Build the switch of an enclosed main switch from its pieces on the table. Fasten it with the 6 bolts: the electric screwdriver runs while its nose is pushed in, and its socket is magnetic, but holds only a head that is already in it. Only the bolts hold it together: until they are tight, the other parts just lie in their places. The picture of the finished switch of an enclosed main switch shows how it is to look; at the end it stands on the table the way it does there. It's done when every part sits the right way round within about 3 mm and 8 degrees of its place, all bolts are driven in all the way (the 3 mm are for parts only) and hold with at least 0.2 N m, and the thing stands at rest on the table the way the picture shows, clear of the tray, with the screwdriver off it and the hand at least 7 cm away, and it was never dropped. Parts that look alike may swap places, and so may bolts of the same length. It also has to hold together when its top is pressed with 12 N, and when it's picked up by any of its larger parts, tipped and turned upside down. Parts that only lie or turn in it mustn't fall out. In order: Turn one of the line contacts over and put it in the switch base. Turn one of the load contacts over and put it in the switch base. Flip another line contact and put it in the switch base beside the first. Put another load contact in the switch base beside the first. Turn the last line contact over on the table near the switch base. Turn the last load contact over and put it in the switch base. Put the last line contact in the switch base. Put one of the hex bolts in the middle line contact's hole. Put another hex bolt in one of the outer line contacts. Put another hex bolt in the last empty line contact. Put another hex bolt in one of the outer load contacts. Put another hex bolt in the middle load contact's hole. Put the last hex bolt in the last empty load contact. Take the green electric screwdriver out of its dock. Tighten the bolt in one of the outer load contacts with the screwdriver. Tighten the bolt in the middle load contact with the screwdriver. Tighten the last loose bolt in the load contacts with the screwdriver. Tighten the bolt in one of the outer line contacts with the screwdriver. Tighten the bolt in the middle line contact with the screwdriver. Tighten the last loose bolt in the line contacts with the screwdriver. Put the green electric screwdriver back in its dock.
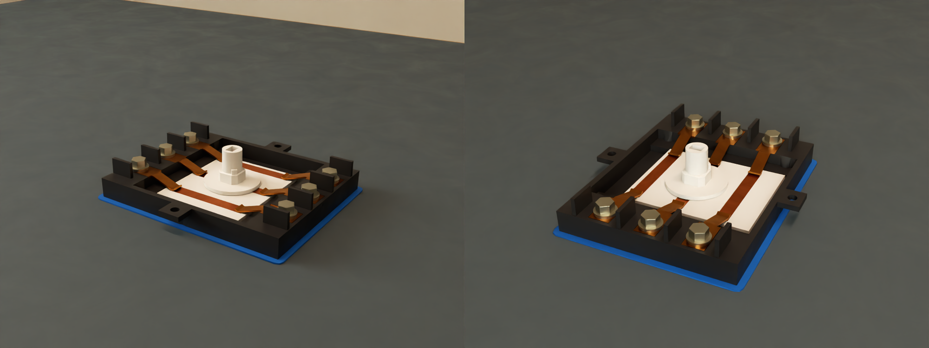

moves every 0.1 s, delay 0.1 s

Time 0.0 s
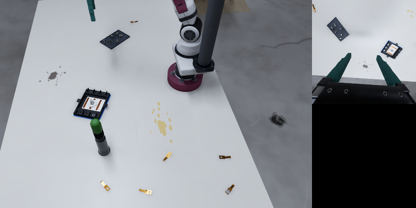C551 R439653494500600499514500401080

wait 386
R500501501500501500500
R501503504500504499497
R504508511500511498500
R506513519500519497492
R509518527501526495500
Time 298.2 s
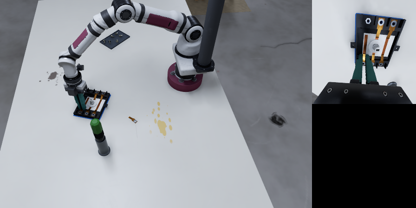C551 R425723422501599488597496477007

R500500500501500502500
hold
R500500500500500501515
R500500500500500500507
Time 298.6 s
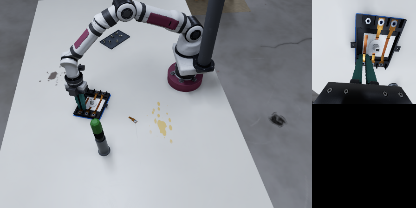C551 R425723422499599488597498477007

hold
hold
hold
hold
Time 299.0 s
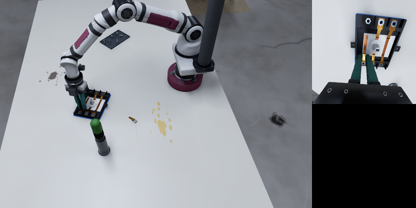C551 R425723422500599489597498477014

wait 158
R499499500
R499496500
R500490500
R504484499500498500500
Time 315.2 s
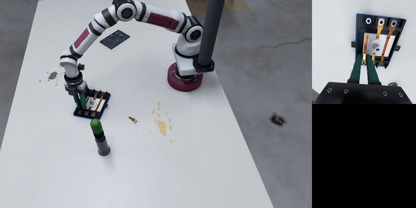C551 R425722422499599489597498477014

R511481498501494501500
R520482495502489501505
R534486492503482501500
R546491490503476501503
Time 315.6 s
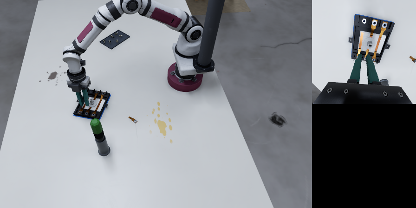C551 R431714421499600490599500489019

R552496490503471501500
R555499489504469501500
R556503489504468501500
R555506489503467500500
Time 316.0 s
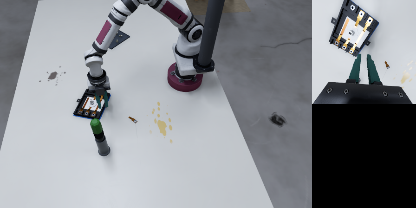C551 R457713416498600496593504536017

R553509490503467499500
R548511491502469499503
R536513493502476499500
R524513495501484499500
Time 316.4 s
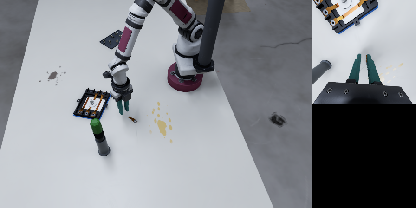C551 R476718412498600499570502572018

R513509498500492499500
R505504499
hold
R500501500
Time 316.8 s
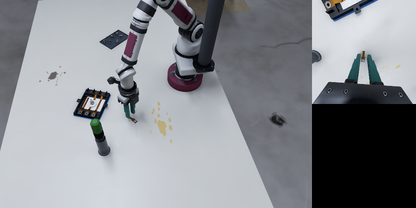C551 R480720411499600499565501576020

hold
hold
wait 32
R500501500
R500504499500499500496
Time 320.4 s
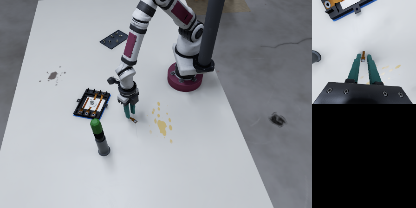C551 R480720412499600499565501576020

R500509499
R500511499500499500495
R500510499
R500508500
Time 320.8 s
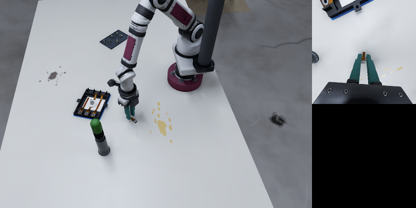C551 R480723411499600499564501577015

R500505500500500500500
hold
hold
R500500500500500500485
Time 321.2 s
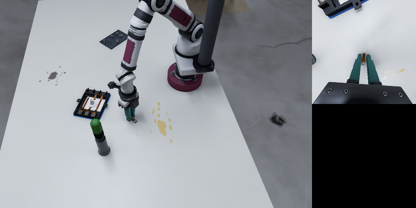C551 R480726411499600499564501577015

hold
hold
hold
hold
hold
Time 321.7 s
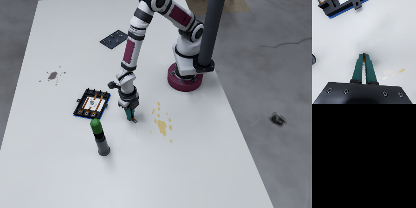C551 R480726411499600499564501577007

hold
hold
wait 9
R500499500
R500497500
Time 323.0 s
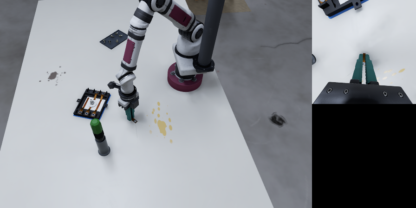C551 R480726411499600499564501577007

R499492500500502500500
R497488501500506500500
R494486503500514500500
R492486505500521501500
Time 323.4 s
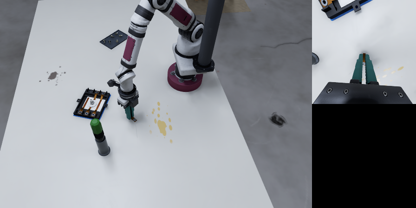C551 R479723411499600499567501575007

R490488506500527501500
R488491507500531501500
R487492508500533501500
R486492508500533501500
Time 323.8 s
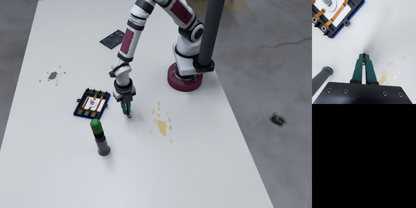C551 R474717414498600499592502539007

R486493508500532501500
R487494508500533501500
R487495508501533501500
R486495507501533501500
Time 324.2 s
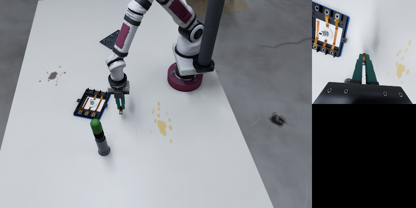C551 R468714417497600500600503491007

R486495507500532501500
R487496507500532502500
R488496508500533502500
R487497508500533501500
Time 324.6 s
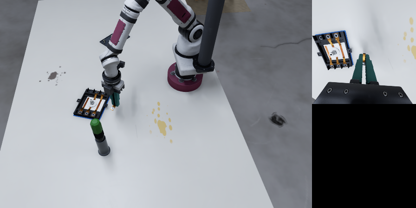C551 R462712420496600502584504445007

R486497508500532501500
R487497508500532502500
R487497507500533502500
R487498508500533502500
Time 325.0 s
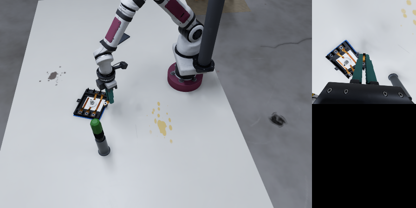C551 R456711424496600503548505413007

R487498508500533502500
R487498508500532502500
R486499508500532503500
R487500508500533503500
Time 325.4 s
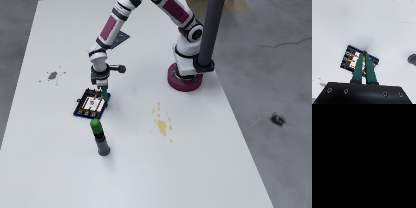C551 R451710427496600505507505400007

R486500508500533503500
R486500508500532503500
R487501508500532503500
R486501508500533503500
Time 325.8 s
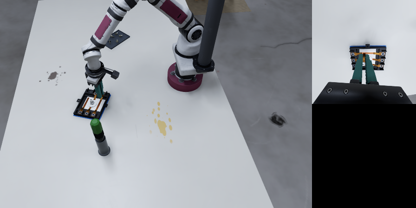C551 R444710431496600507454504411007

R486501508500533503500
R487502507500532503500
R487502507500532504500
R486502508500532504500
